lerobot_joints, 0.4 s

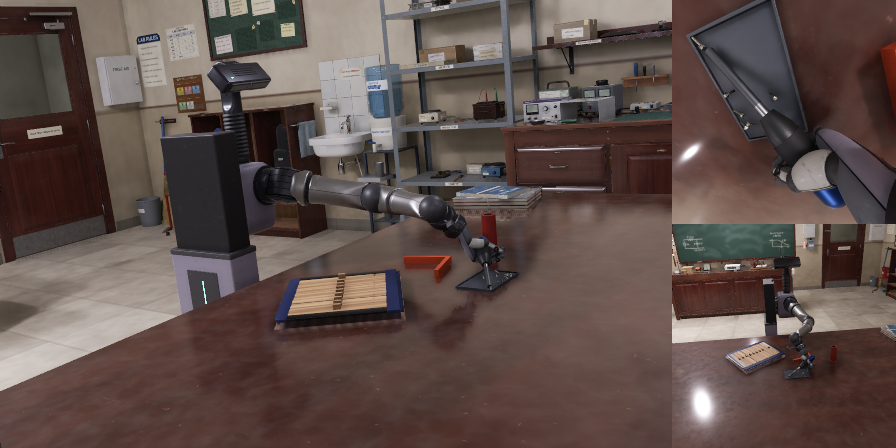R joints 64 62 -77 59 -31 77 -56, 103 -822 51, 43 -89 -15, 14 23 -96, 0, tips 13 41 102, 17 49 103, 4 35 102, -10 45 101. Torso joints 611. Base. Camera -1496 -1586 526, 76 61 -20, 60 -79 -11
{"j1.pos": 64.2, "j2.pos": 62.4, "j3.pos": -76.6, "j4.pos": 59.5, "j5.pos": -31.4, "j6.pos": 77.3, "j7.pos": -55.7, "grip.pos": 0, "thumb_x.pos": 13.0, "thumb_y.pos": 41.1, "thumb_z.pos": 102.1, "index_x.pos": 17.4, "index_y.pos": 48.7, "index_z.pos": 103.1, "middle_x.pos": 3.7, "middle_y.pos": 35.4, "middle_z.pos": 102.4, "ring_x.pos": -9.9, "ring_y.pos": 44.9, "ring_z.pos": 100.8, "t1.pos": 610.8, "forward.pos": 0.0, "left.pos": 0.0, "turn_left.pos": 0.0}

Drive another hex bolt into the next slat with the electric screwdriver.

{"j1.pos": 64.4, "j2.pos": 63.9, "j3.pos": -76.5, "j4.pos": 58.1, "j5.pos": -31.5, "j6.pos": 78.7, "j7.pos": -55.7, "grip.pos": 0, "thumb_x.pos": 11.9, "thumb_y.pos": 48.4, "thumb_z.pos": 98.7, "index_x.pos": 17.2, "index_y.pos": 42.2, "index_z.pos": 100.7, "middle_x.pos": 3.5, "middle_y.pos": 34.4, "middle_z.pos": 102.5, "ring_x.pos": -9.9, "ring_y.pos": 44.8, "ring_z.pos": 100.8, "t1.pos": 610.9, "forward.pos": -0.1, "left.pos": 0.0, "turn_left.pos": 0.0}
